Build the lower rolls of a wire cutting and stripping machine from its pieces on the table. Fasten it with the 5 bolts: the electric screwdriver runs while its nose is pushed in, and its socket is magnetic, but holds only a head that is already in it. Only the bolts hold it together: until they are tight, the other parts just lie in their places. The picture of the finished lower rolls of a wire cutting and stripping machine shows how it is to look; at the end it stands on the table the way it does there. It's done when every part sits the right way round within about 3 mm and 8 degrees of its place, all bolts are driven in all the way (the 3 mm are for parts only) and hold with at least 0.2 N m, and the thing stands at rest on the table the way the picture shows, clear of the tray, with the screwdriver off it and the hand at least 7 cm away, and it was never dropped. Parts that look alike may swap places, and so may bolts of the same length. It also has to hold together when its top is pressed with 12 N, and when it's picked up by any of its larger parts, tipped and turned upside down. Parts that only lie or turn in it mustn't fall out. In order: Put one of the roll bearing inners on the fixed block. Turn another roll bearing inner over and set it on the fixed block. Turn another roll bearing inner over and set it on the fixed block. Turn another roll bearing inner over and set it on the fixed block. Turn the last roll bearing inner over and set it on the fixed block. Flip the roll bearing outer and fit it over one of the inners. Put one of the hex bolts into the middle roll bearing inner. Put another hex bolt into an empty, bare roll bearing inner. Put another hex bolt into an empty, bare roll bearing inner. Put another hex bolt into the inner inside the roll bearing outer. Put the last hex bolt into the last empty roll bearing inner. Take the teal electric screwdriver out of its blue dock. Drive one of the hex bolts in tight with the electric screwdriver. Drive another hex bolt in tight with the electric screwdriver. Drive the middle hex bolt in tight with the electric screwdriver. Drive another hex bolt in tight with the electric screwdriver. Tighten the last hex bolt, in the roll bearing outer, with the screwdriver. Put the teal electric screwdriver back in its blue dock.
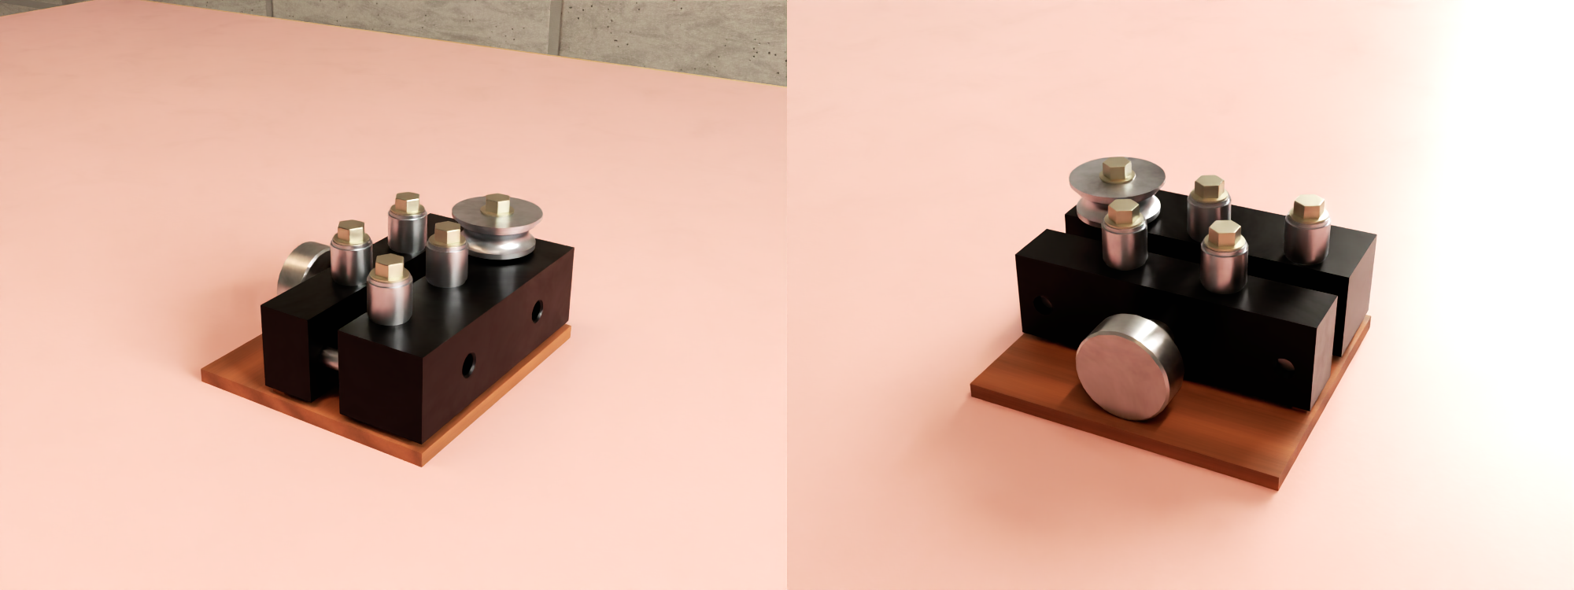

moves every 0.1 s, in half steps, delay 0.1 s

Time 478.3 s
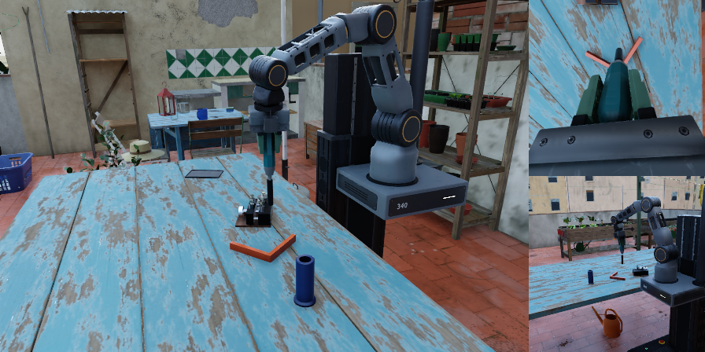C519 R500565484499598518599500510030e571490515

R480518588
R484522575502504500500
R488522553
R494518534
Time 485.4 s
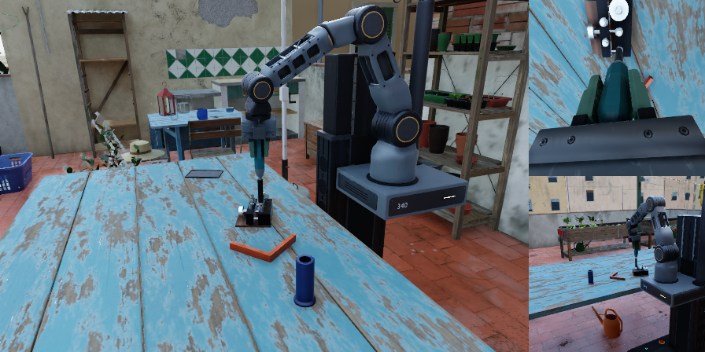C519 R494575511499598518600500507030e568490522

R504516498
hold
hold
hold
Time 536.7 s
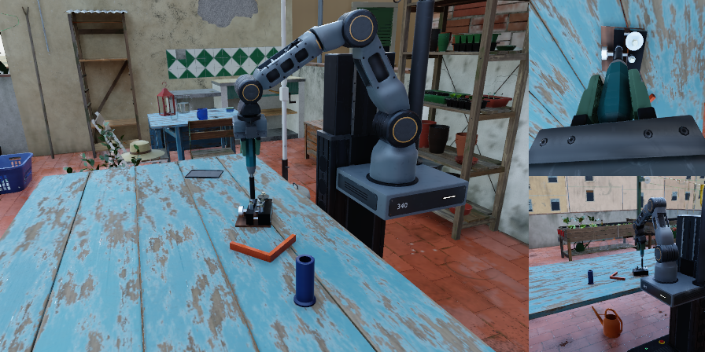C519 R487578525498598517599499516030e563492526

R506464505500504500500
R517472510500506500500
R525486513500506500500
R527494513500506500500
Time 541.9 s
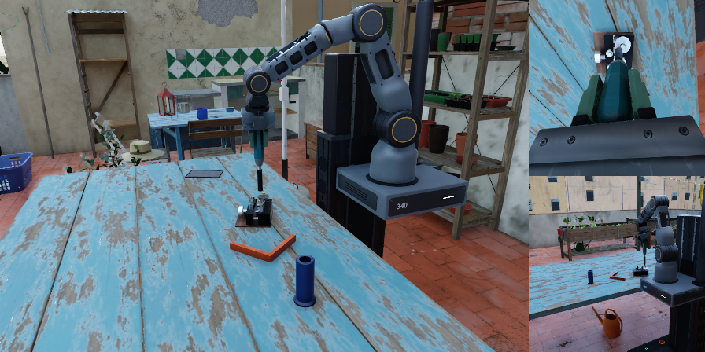C519 R493573529499598517599499510030e571488528

R506504503
R502506500
R502508500
R500508498
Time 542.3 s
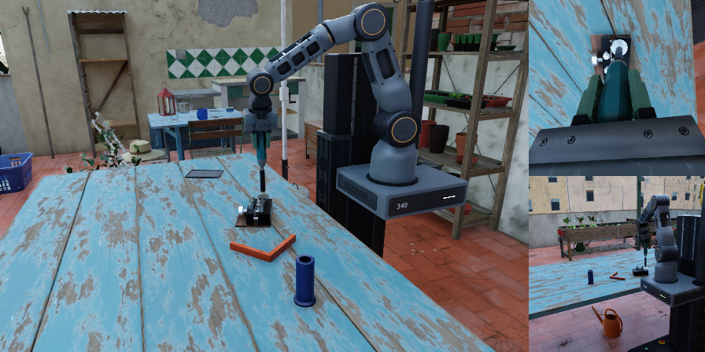C519 R495574530499598517599499510030e572488528

R500510498
R498512500
R500512500
R500512500
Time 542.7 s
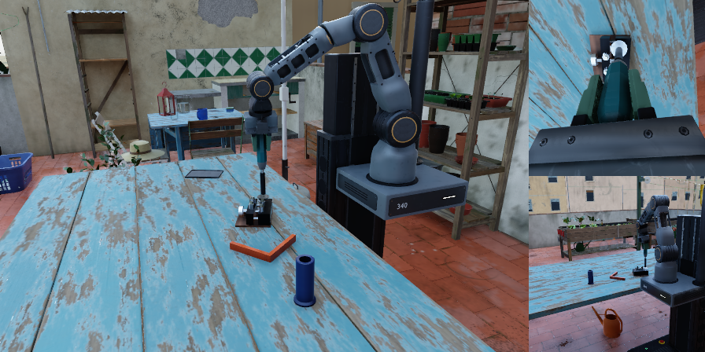C519 R495576530499598518599499510030e570488528

R500512500
hold
hold
hold
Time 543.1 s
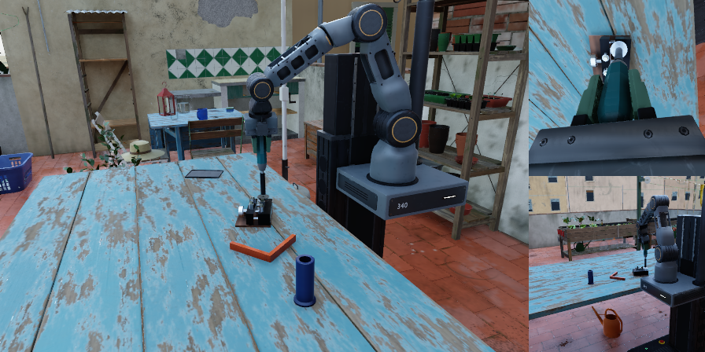C519 R495577530499598518599499510030e570488528

hold
hold
hold
R500508500
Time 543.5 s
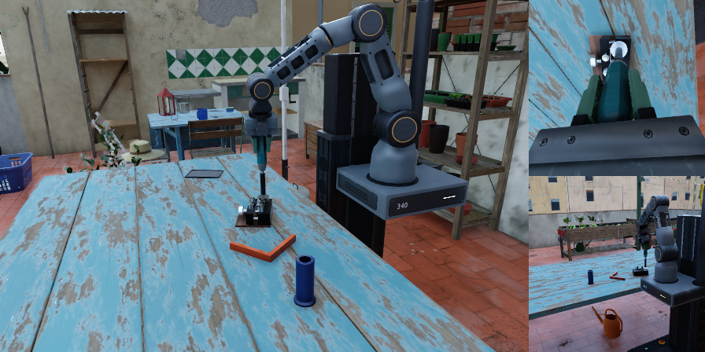C519 R495577530499598517599499510030e570488528

hold
hold
hold
R500508500
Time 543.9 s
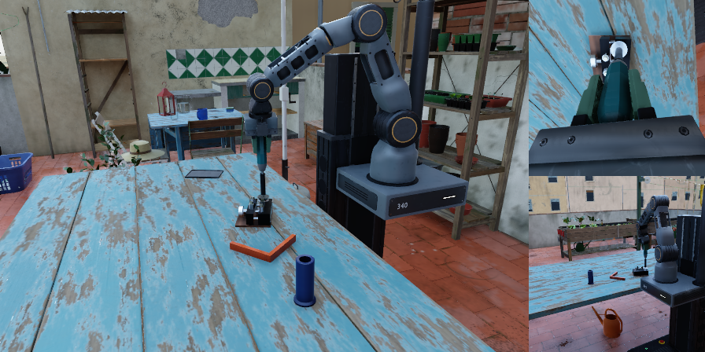C519 R495577530499598517599499510030e570488528

hold
hold
hold
hold
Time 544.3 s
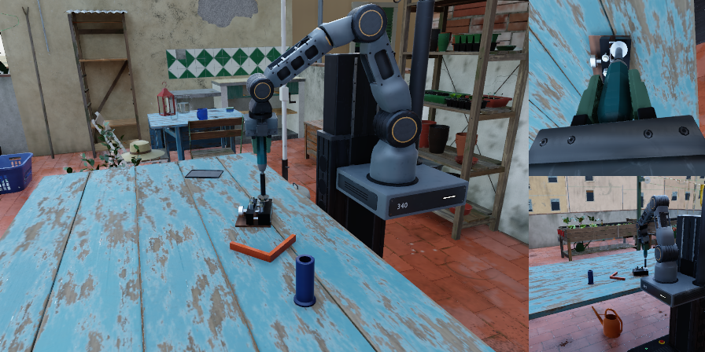C519 R495578530499598517599499510030e570488528

hold
R500508500
hold
R500508500
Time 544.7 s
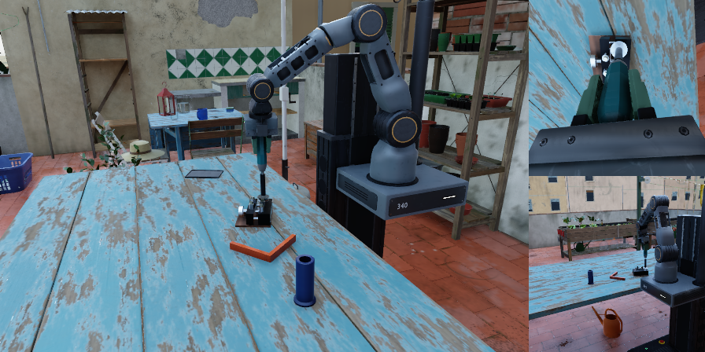C519 R495578530499598517599499510030e570488528

R500508500
hold
R500508500
R500508500
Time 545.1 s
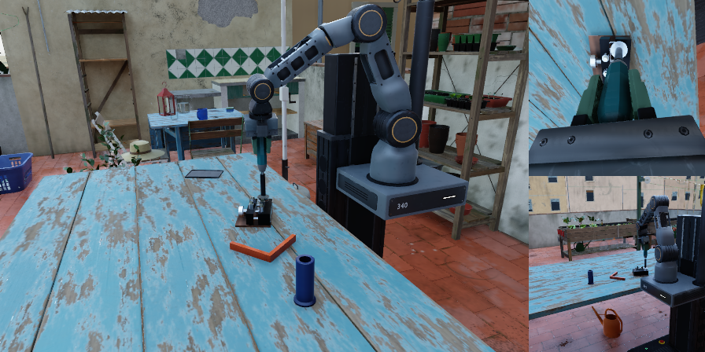C519 R495578530499598518599499510030e570489528

hold
R500508500
R500510500
hold
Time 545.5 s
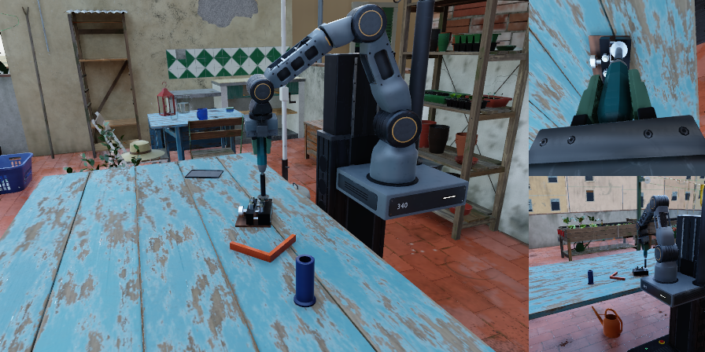C519 R495578530499598517599499510030e570489528

hold
hold
hold
hold
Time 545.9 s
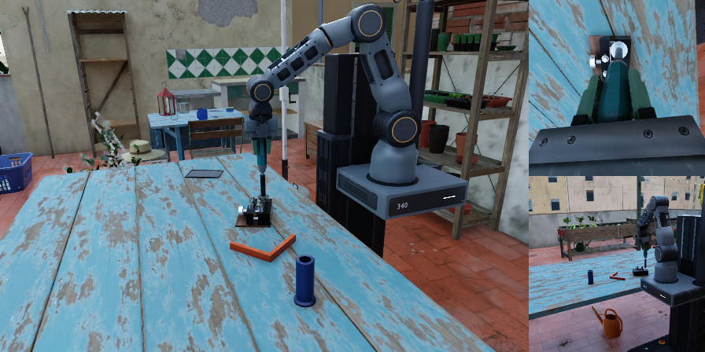C519 R495579530499598517599499510030e569489528

R500508500
hold
R500508500
R500508500
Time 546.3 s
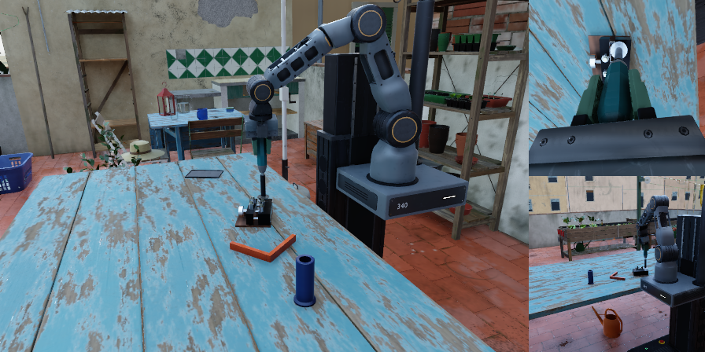C519 R495579530499598517599499511030e569489528

hold
hold
R500508500
hold
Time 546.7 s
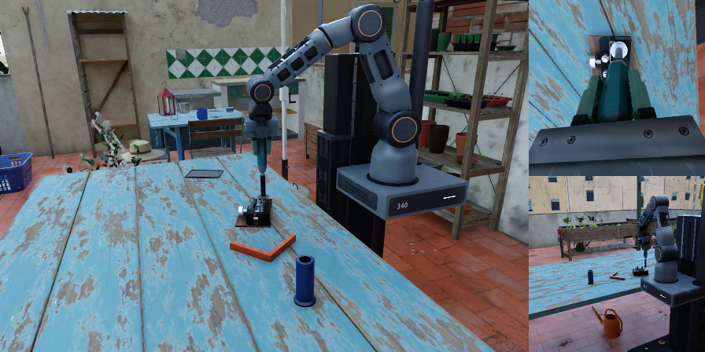C519 R495579530499598517599499511030e569489528

hold
hold
hold
hold
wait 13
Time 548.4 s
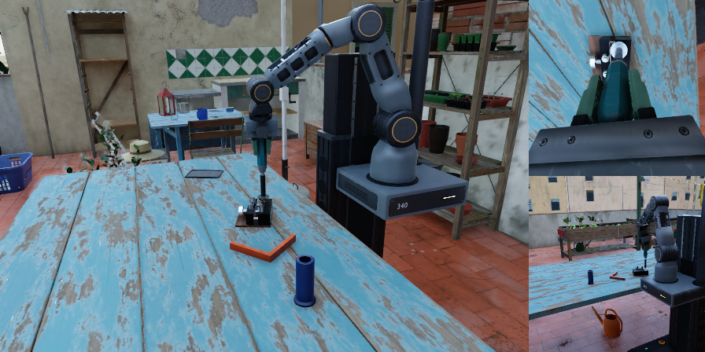C519 R495579530499598517599499510030e569489528

hold
hold
hold
hold
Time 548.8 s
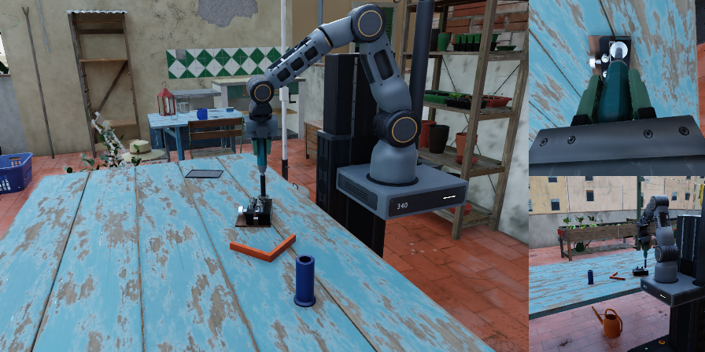C519 R495579530499598517599499510030e569489528

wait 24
R500506500
R500490500
R500472496
R506454479
R511440455
